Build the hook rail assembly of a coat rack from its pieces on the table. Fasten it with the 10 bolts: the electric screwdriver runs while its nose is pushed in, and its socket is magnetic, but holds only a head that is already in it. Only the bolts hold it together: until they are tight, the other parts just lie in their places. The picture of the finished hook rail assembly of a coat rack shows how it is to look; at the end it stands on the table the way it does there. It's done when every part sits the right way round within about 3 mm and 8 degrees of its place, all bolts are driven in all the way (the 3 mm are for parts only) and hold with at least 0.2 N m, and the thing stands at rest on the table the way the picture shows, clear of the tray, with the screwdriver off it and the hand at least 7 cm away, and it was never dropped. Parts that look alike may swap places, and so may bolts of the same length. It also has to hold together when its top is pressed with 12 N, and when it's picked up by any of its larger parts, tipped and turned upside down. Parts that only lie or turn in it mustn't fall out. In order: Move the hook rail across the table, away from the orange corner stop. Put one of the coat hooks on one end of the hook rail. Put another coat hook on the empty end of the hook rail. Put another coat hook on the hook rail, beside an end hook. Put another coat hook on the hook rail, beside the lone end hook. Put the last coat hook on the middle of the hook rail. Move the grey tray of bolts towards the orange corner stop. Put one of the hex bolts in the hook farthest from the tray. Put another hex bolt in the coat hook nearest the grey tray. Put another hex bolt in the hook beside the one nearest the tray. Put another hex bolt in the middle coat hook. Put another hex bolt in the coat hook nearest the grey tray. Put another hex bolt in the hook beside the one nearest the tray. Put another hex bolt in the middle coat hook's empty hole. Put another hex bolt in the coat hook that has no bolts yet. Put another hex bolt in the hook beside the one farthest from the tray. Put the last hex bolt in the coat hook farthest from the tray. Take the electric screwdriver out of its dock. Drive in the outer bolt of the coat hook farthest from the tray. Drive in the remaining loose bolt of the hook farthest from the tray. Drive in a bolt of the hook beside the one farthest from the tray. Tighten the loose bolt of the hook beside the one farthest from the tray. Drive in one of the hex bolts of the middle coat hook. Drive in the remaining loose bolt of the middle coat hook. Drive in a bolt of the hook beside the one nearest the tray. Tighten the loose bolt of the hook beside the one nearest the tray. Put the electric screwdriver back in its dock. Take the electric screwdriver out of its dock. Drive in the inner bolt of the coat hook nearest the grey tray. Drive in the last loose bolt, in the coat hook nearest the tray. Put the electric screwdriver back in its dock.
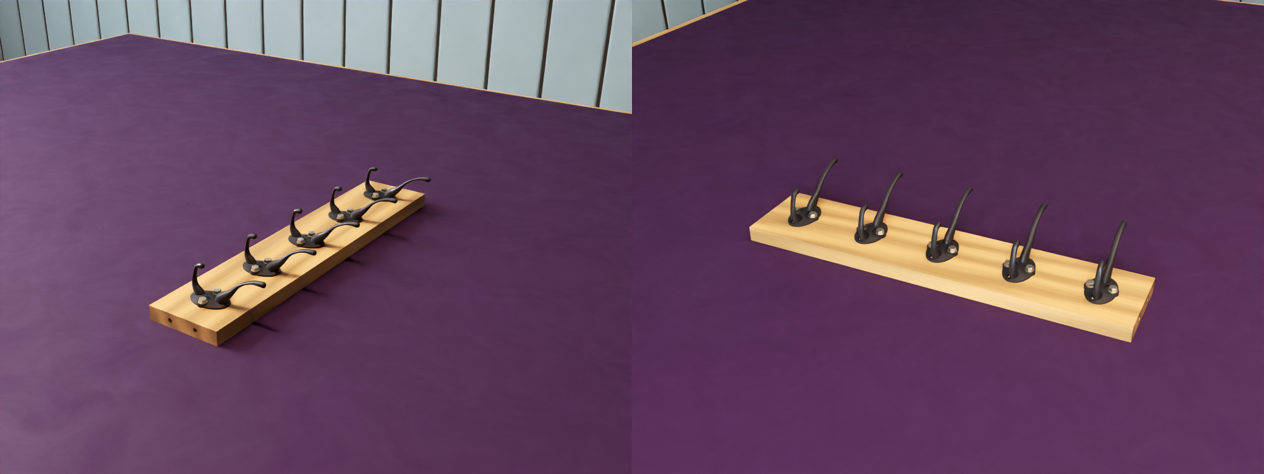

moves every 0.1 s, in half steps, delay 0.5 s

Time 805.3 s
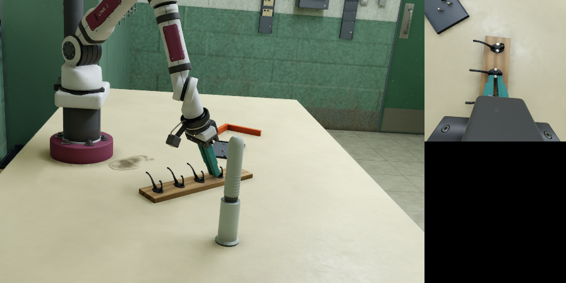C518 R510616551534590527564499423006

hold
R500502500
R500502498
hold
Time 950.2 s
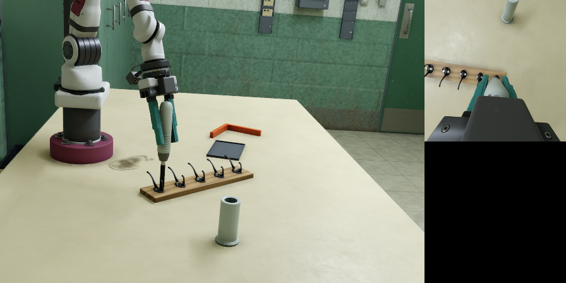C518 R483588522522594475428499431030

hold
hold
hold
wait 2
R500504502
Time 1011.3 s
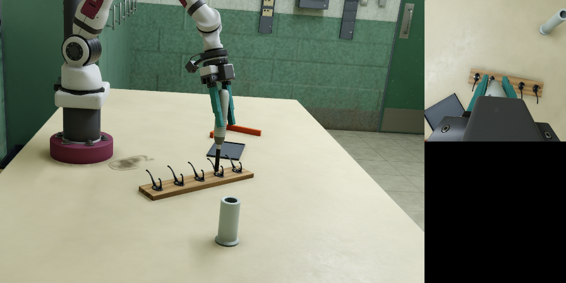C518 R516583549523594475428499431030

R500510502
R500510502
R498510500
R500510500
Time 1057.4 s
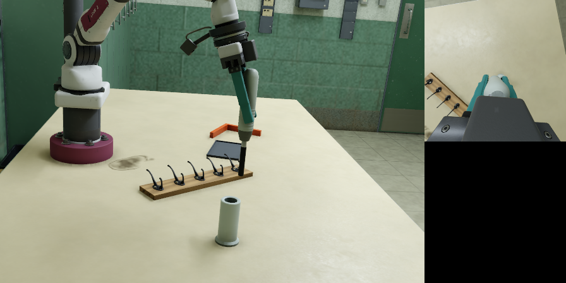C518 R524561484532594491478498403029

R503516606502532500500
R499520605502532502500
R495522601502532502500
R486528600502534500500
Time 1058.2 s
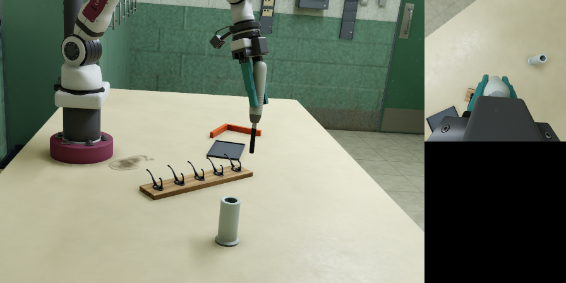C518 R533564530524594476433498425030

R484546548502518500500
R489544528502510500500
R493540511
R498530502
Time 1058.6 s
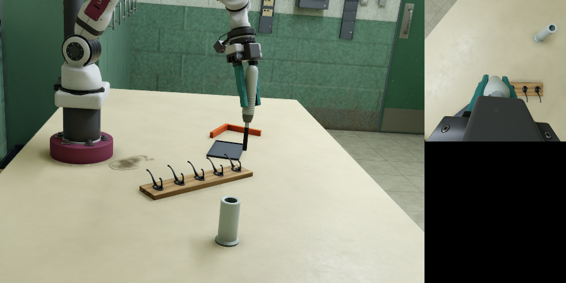C518 R529570550518594471417499444030

R500518502
hold
R500500500
hold
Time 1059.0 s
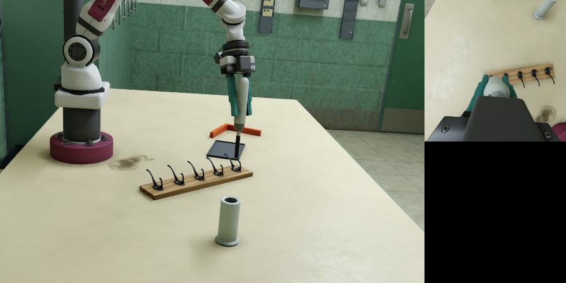C518 R526580561514594469410499456030

hold
hold
hold
hold
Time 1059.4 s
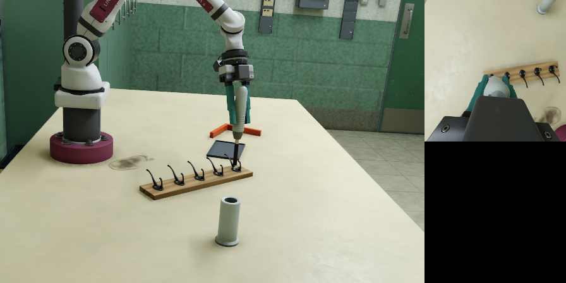C518 R526585562514594469410499457030

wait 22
R498500500
R498502502
R498504502
R498506502
R500506502
R500506502
R500506500
R498506500
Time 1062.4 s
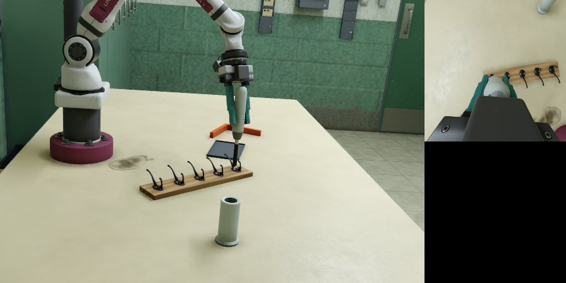C518 R526585561514594469410499456030

R498508500
R500510500
R500510500
R498510500
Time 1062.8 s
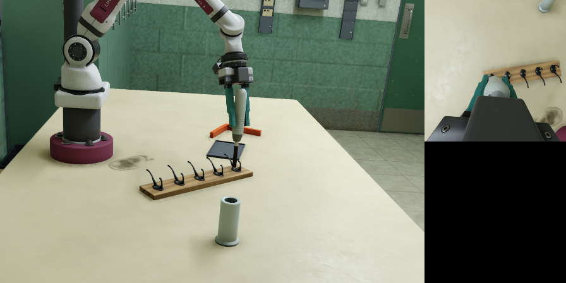C518 R526587562514594469410499457030

hold
R500508500
R500510500
R498510500
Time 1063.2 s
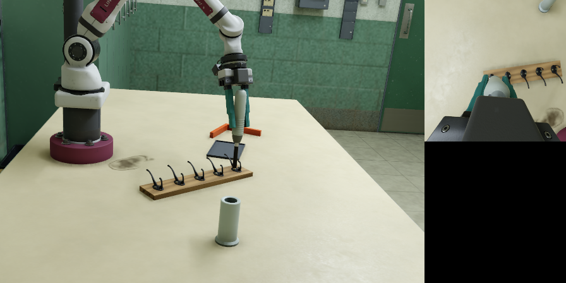C518 R526588562514594469410499456030

hold
R498510500
hold
hold
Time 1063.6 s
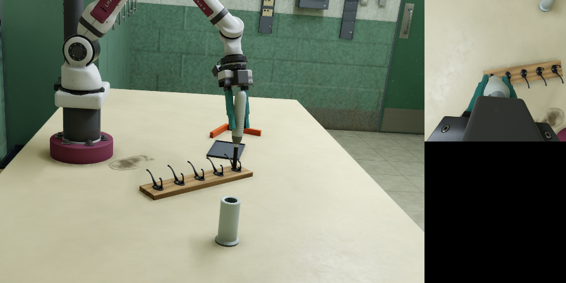C518 R525588562514594469410499456030

hold
hold
hold
hold
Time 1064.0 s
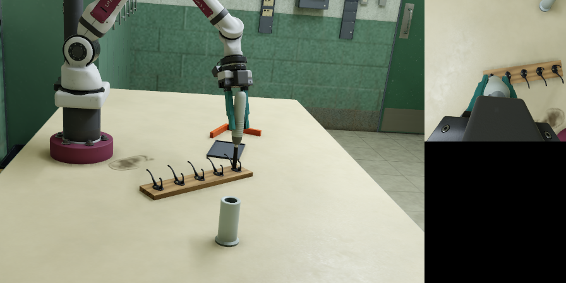C518 R525588562514594469410499456030

hold
hold
hold
hold
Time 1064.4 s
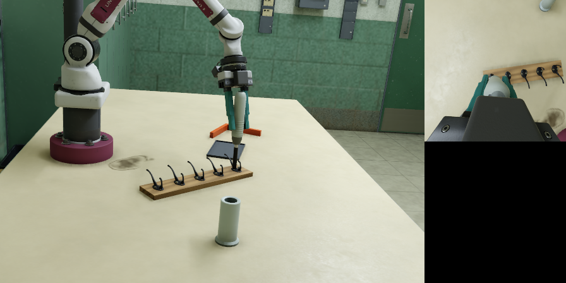C518 R525589562514594469410499456030

hold
hold
hold
hold
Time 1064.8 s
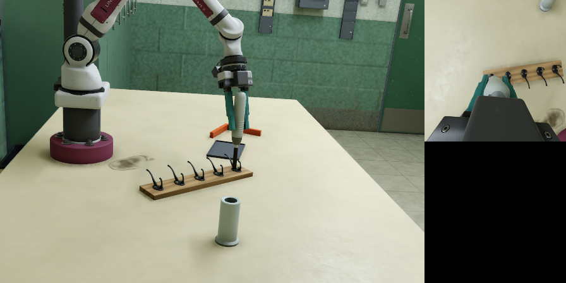C518 R525589562514594469410499456030

hold
hold
hold
hold
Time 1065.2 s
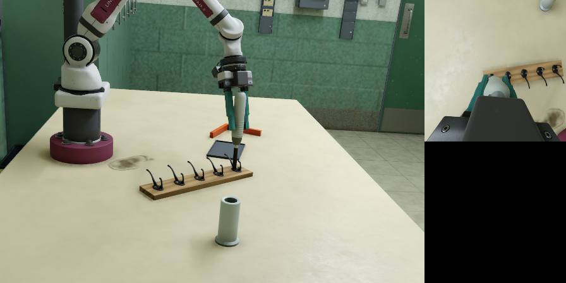C518 R525589562514594469410499456030

hold
hold
hold
hold
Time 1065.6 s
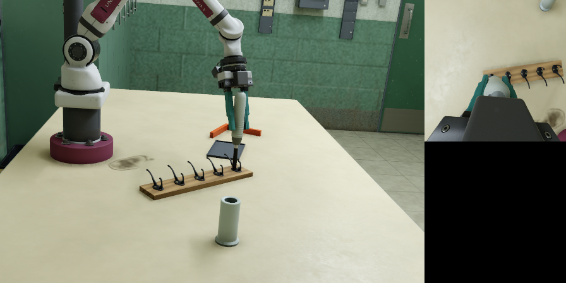C518 R525589562514594469410499456030

hold
hold
hold
hold
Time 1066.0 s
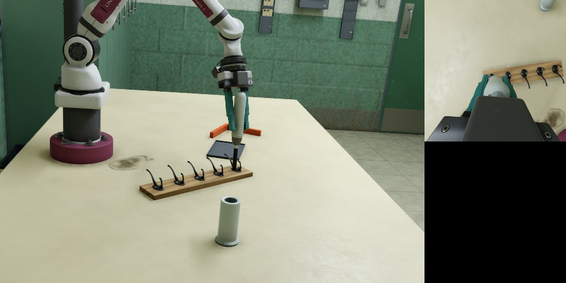C518 R525589562514594469410499456030

hold
hold
hold
hold
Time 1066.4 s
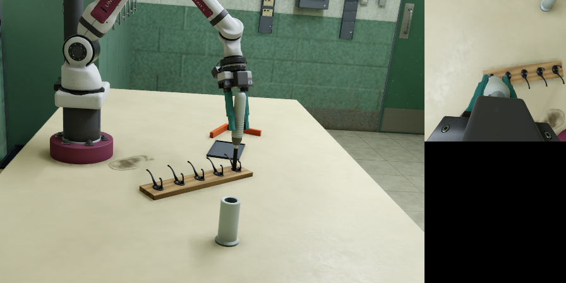C518 R525589562515594469410499456030

hold
hold
hold
R498500496502502500500
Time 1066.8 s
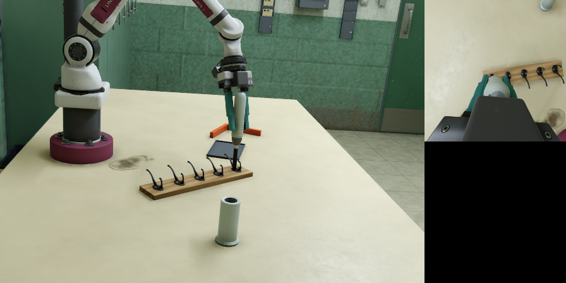C518 R525589562514594469410499456030

R495496491506502497500
R492496483511502495500
R487500477515500492500
R485502476517500490500
R483502474517502490500
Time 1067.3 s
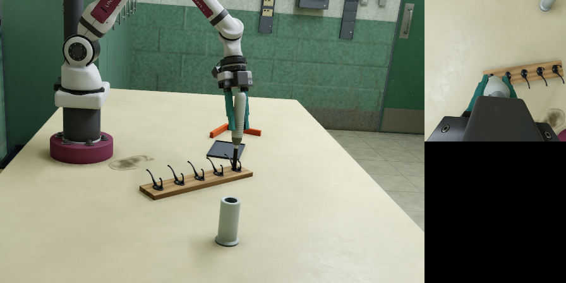C518 R525589562514594469410500456030

R483504474517502490500
R485504476519500490500
R485506480517500492500
R488506481515500492500
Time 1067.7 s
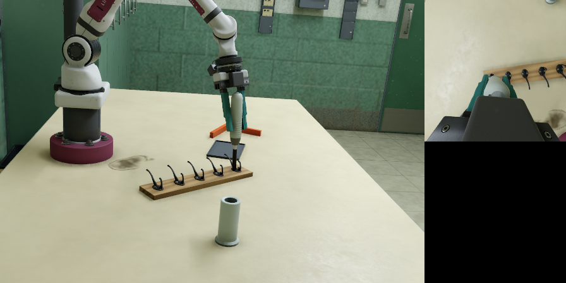C518 R523588558520596480410510457030

R490506485513500490500
R495506489511500493500
R500498496505500495500
R502488504
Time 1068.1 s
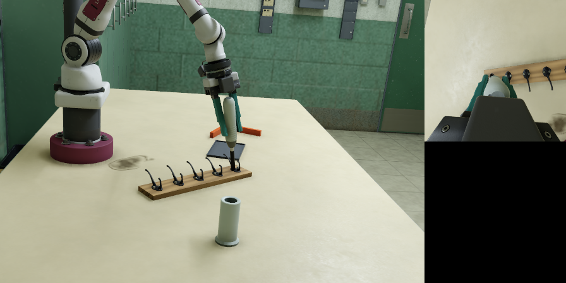C518 R520590553528596495412524460030

R506482517494500503500
R510480529489498507500
R515484536481498512500
R519488538476498515500
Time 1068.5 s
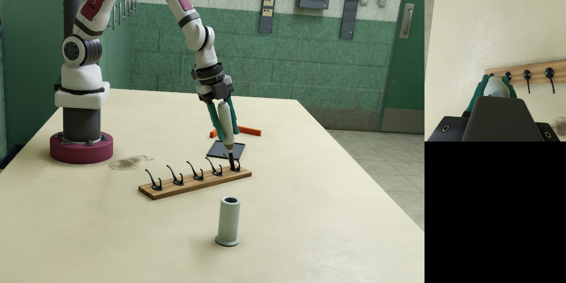C518 R518591551535594505414534463030

R523488539472500516500
R525488535472500516500
R526490527473502513500
R522494517477502511500
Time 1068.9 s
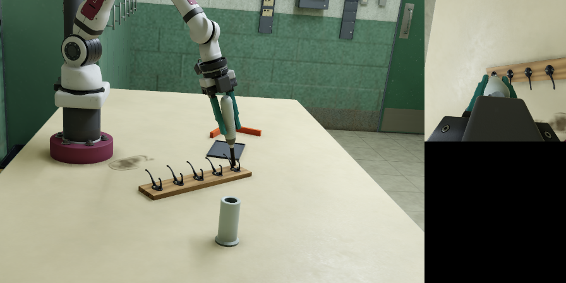C518 R520588555531595499413528460029

R517498508483502508500
R510498503491500505500
R506498501
hold
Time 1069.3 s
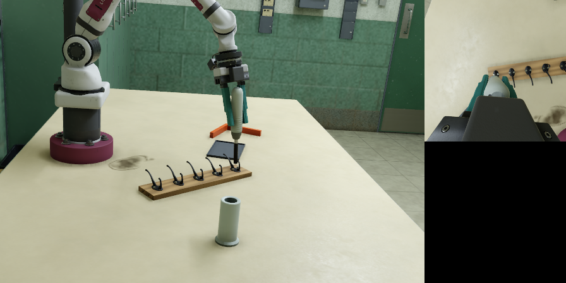C518 R525585563519596479410509456029

hold
hold
hold
hold
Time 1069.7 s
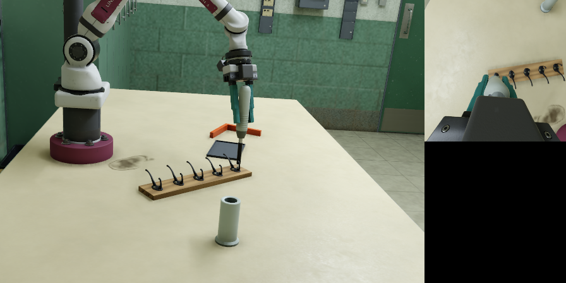C518 R528585565514594469410499457030

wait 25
R498500498
R496502497
R496504497
R498504498
R500504500
R500504502
R500504502
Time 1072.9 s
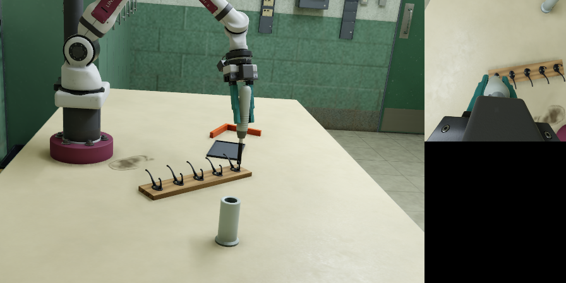C518 R528585565514594469410499457030

R500504500
R500508500
R500510500
R500508500
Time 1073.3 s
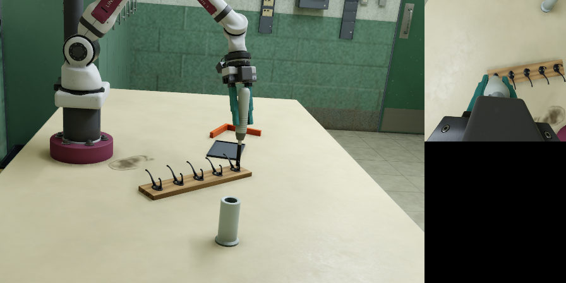C518 R528586564514594469410499457030

R500508500
R500508500
R500508500
R500510500
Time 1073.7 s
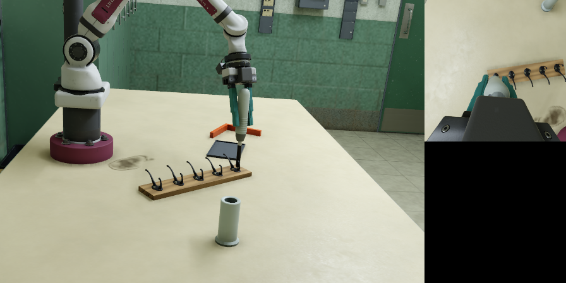C518 R528587564514594469410499457030

hold
R500508502
hold
hold
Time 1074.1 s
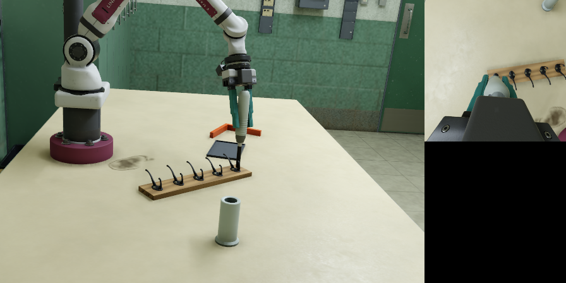C518 R528588564514594469410499457030

hold
hold
hold
hold
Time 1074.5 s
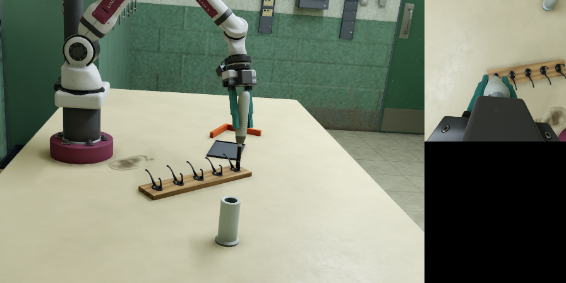C518 R528588565514594469410499457030

hold
hold
hold
hold
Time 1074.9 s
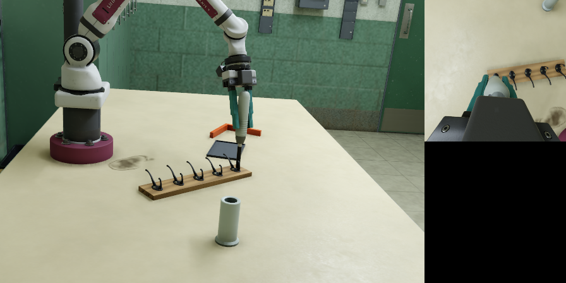C518 R528588565514594468410499457030

hold
hold
hold
hold
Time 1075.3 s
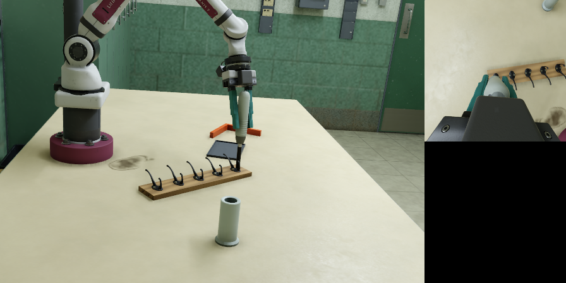C518 R528588565514594468410499457030

hold
hold
hold
hold
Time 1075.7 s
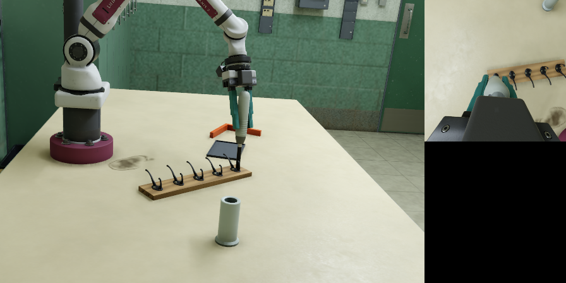C518 R528589565514594468410499457030

hold
hold
R498506500
hold
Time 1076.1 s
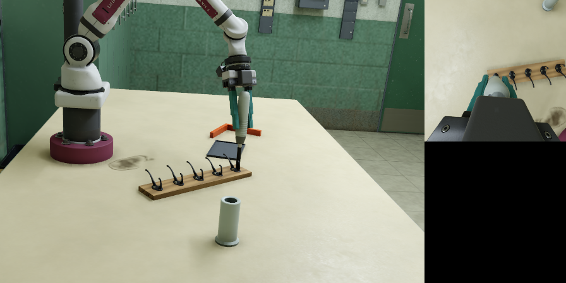C518 R528589565514594468410499457030

hold
hold
hold
hold
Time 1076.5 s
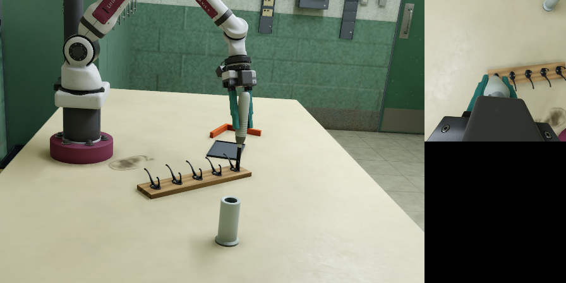C518 R528589565514594469410499456030

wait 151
R500504502
R504500503498500502500
R507496509497500506500
R514498512493500511500
R518500516490500513500
R520502516486500516500
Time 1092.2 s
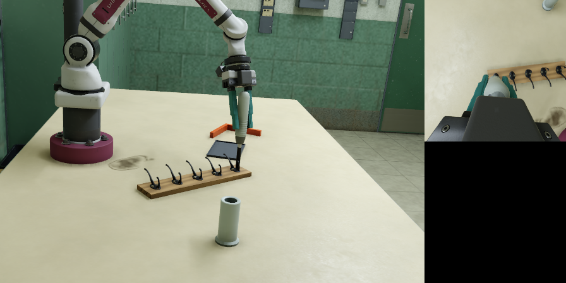C518 R528589565514594469410499457030

R522502517486498516500
R522504517486498516500
R522504517486500516500
R518506516486500514500
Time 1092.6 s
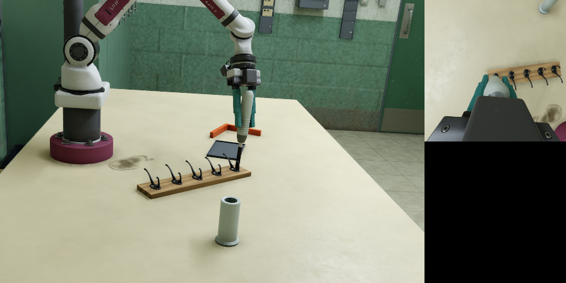C518 R530588566506593464410490457030

R516506512486498514500
R515504508487498512500
R513500506491500509500
R509484507
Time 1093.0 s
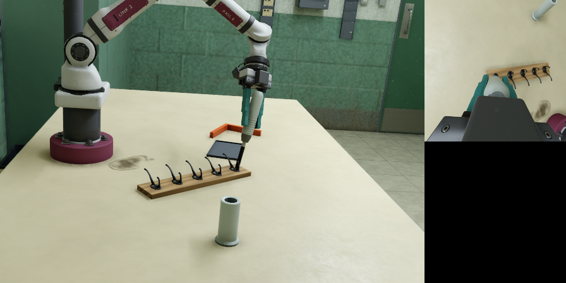C518 R534589570494588454413472459029

R509466505
R510452501500498500500
R513446488502494500500
R514444464506486497500
